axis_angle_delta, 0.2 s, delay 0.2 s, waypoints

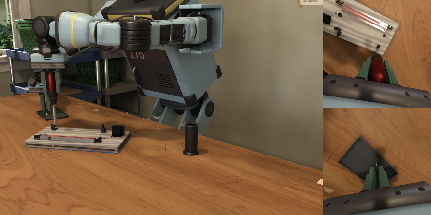R 445 -252 32, -6 -6 -100, 73 -69 0, 11. L 542 -10 163, 0 0 -100, 70 -71 0, 32. Base. Camera 1118 1070 409, -69 -67 -26, -69 72 0

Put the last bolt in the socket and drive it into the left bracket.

right position: 0.0 0.0 -1.6; rotation: -0.12 -0.11 0.99 3.0
left position: 0.0 0.0 -0.8; rotation: -0.04 -0.15 0.99 0.7; gripper: 2.3
base: 0.0 -0.1 0.0
